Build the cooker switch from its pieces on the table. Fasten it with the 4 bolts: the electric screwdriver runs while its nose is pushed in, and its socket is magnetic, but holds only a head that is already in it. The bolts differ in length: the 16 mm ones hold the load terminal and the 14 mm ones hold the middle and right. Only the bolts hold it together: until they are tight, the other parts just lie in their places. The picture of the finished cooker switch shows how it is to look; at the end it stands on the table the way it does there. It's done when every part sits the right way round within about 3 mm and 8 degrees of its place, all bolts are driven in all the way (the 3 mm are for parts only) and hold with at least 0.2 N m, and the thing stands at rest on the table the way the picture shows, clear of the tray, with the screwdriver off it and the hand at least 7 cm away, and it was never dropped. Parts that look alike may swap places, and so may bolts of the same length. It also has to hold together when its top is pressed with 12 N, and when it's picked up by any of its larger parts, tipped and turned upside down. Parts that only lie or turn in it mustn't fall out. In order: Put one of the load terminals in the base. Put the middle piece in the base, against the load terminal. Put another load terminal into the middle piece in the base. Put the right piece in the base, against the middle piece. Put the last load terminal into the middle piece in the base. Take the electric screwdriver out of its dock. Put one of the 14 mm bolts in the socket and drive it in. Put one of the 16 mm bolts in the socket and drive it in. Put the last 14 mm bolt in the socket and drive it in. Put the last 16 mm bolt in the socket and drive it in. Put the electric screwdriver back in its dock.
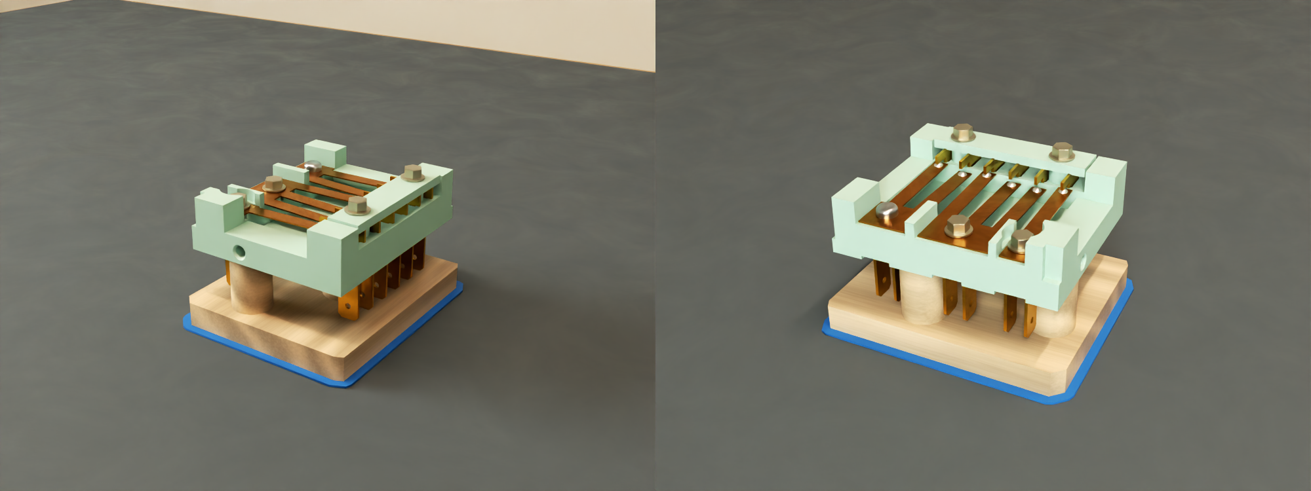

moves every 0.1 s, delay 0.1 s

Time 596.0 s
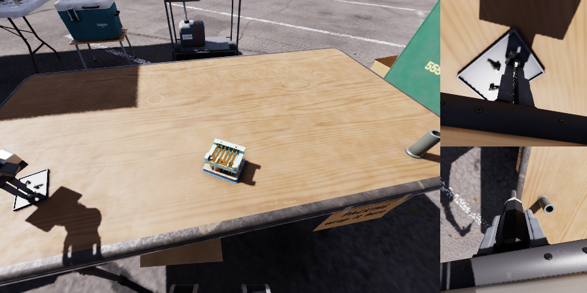C549 R660552316500600499444501583034e626526259 L363622312500600500464500407004e372534249 E500549

R465498500 L504480500499500499500
R455498500e505500484 L514479500498500495500
R449497501 L525481501496500491500
R447497501 L539486501494501487500
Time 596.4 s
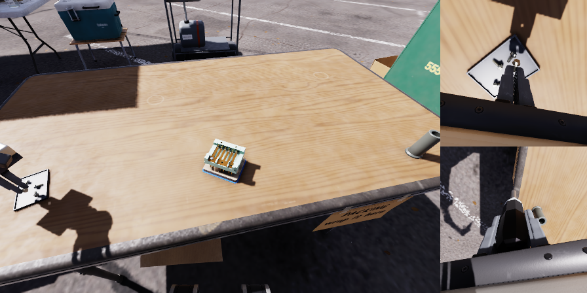C549 R644552317501600499444501583034e628528253 L367615313505600498464500407004e372533247 E500549

R446498502 L550492501492501484500
R445498502 L556495502491501482500
R444498503e498499508 L558497503491501481500
R444496503 L558496504492501480500
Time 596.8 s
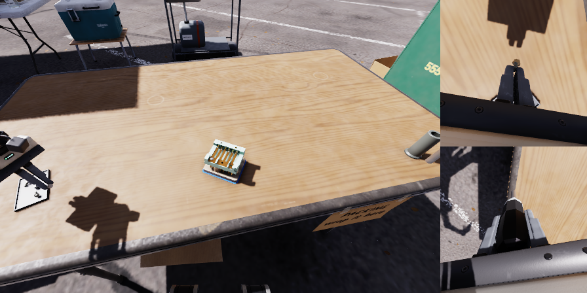C549 R621552317501600499444501583034e628528252 L389611313528595486462498407004e373534252 E500549

R444496501e495497515 L558493505492501480500
R443497500 L557493504492501480500
R443498501e492497523 L556492504492501480500
R444500501e490493524 L556493504492501480500
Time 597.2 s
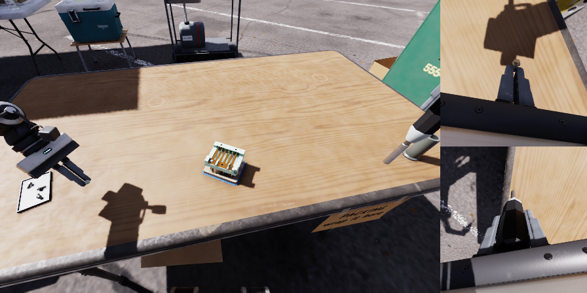C549 R597554318501600499444501583034e627530258 L414611315554580474460498408004e377538262 E500549

R445498501e489488524 L557492505492501480500e512513524
R447498501e486484525 L558492504492500481500
R448496502e483483527 L558491503491500481500e512519521
R447493502e479480529 L558488505492501480500
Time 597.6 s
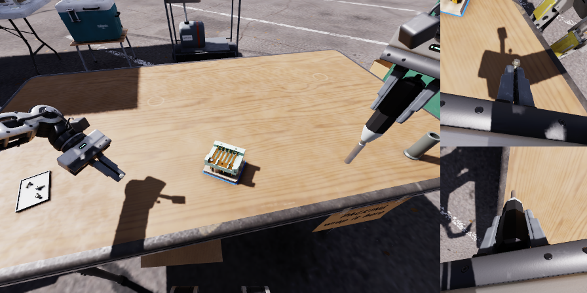C549 R574552318501600499444501583034e622523269 L439605317574558465458498409004e383542271 E500549

R446494502e475479530 L556490506493501480500
R446497502 L551494504493500482500
R447498501 L544495504493500485500
R446497501 L533495503495500489500
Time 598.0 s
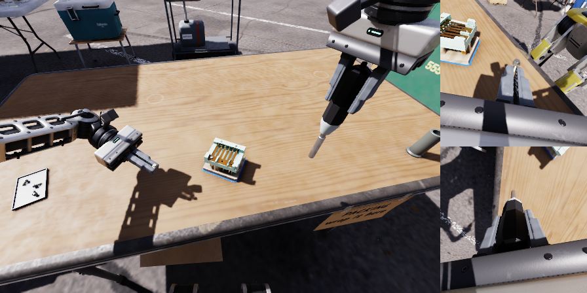C549 R551549319501600499444501583034e612514282 L462600319586531459457500410004e391548280 E500549

R445497502e461487530 L521497501497499493500
R445497502500500500500 L510499500
R445497502 L503499500500500499500
R445498501
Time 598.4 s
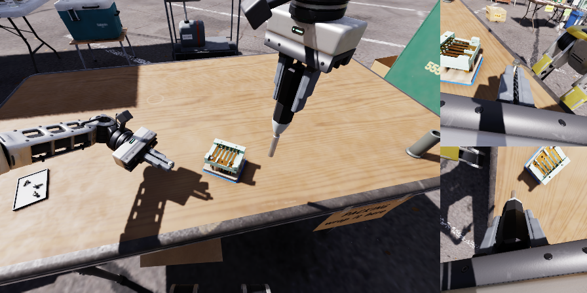C549 R527548319501600499444501583034e595510295 L470599320588522458457500410004e396553284 E500549

R444498501
R446497500
R449497501
R449497501e452492505
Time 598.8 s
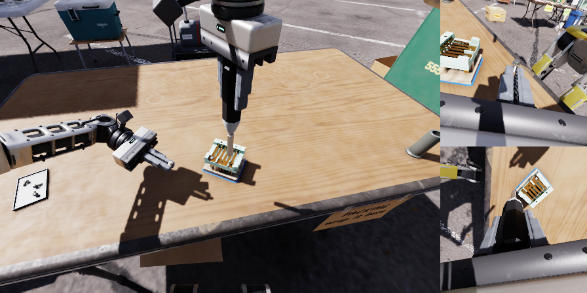C549 R504548319501600499444501583034e574507303 L470599320588522458457500410004e396553284 E500549

R447497500
R447497499
R450499498 L500500500
R459503500
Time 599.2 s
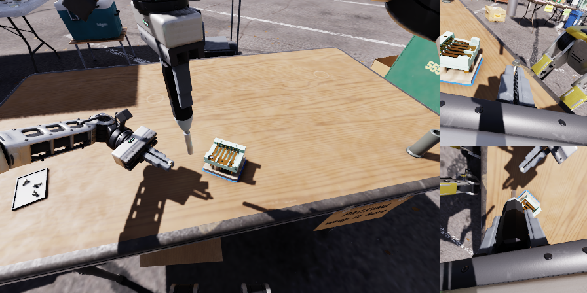C549 R481547319501600499444502583034e553504304 L470598320588522458457500410004e396553284 E500549

R470505501
R483505502
R492503502
R498501501
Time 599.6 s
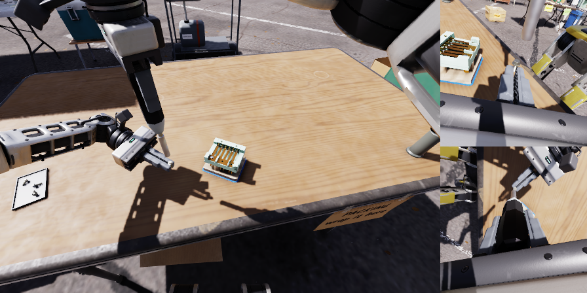C549 R470549319501600499444501583034e539505302 L470599320588522458457500410004e396553284 E500549

hold
R500499500
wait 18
R500500500
R501502500
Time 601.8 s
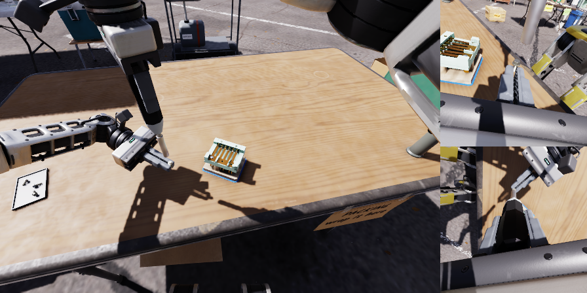C549 R469549320500600499444501583034e538506302 L470599319588522458457500410004e396553284 E500549

R501506500
R501510501
R501513501
R502511500
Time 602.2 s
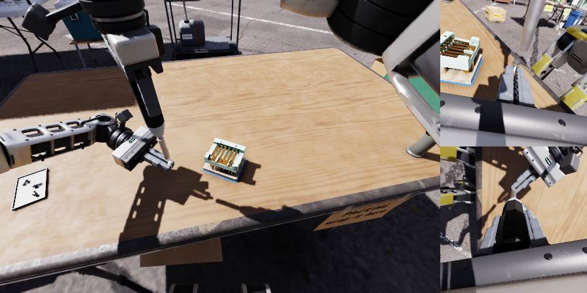C549 R469552320500600499444501583034e538507303 L470599320588522458457500410004e396553284 E500549

R501506500
R500502500 L500499500
hold
hold
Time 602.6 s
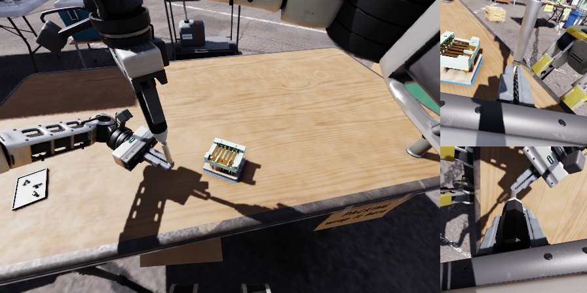C549 R470556320500600499444501583034e539509304 L470598320588522458457500410004e396553284 E500549

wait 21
R500498500
hold
R500499500
R500501500
R500502500
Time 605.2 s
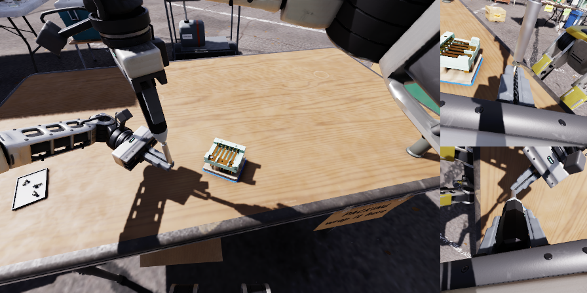C549 R470556320500600499444501583034e539509304 L470598320588522458457500410004e396553284 E500549

R500502500
R500502500
R501502500
R501503500
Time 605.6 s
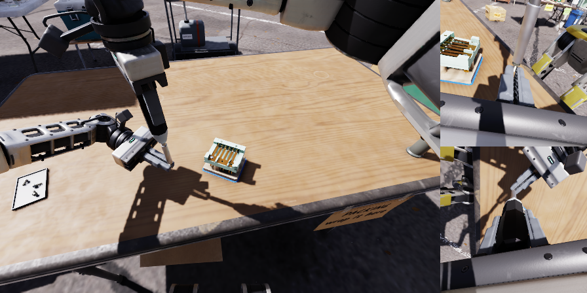C549 R470557320500600499444501583034e539509304 L470599320588522458457500410004e396553284 E500549

R500504500
R500504500
R500504500
hold
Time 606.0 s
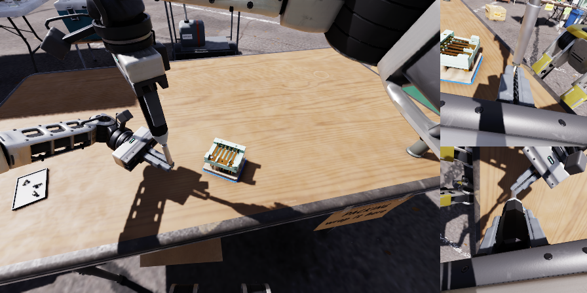C549 R470558320500600499444501583033e539510304 L470599319588523458457500410004e396553284 E500549

R500502500
R500501500
R500500500
R500498500
R500497500
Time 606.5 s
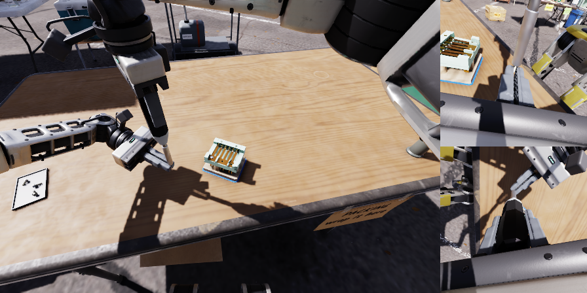C549 R470558320500600499444501583034e539510304 L470599320588522458457500410003e396553284 E500549

hold
hold
hold
hold
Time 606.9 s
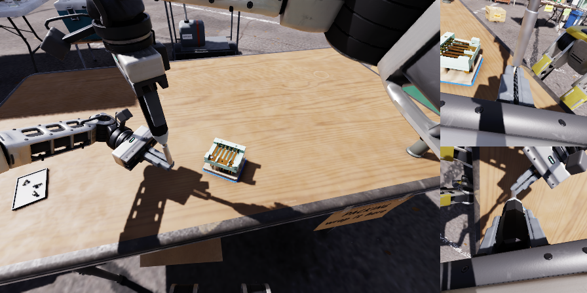C549 R470558320500600499444501583034e539510304 L470598320588522458457500410003e396553284 E500549

Re500505501
hold
hold
hold
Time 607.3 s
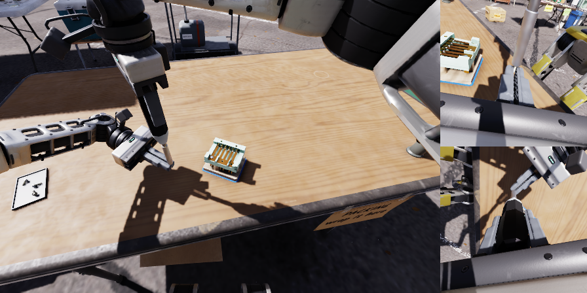C549 R470558320500600499444501583034e539511304 L470598320588522458457500410003e396553284 E500549

hold
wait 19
L500501500500500500515
L500501500500500500513
hold
